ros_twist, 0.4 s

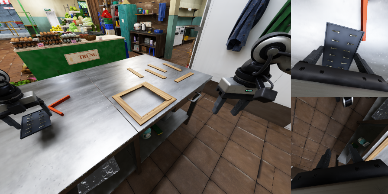R 390 -270 931, 0 0 -100, 7 100 0, 54. L 385 518 837, 0 0 -100, 71 -71 0, 96. Base. Head 3 39. Camera 126 5 1194, 78 4 -63, 5 -100 0

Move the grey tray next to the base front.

right_twist: {linear: {x: 0.000, y: 0.000, z: 0.000}, angular: {x: 0.00, y: 0.00, z: 0.00}}
right_gripper: {position: 0.054}
left_twist: {linear: {x: 0.036, y: -0.195, z: 0.007}, angular: {x: 0.01, y: 0.00, z: -0.01}}
left_gripper: {position: 0.086}
cmd_vel: {linear: {x: 0.000, y: 0.000}, angular: {z: 0.000}}
head: {pan: 0.00, tilt: 0.00}
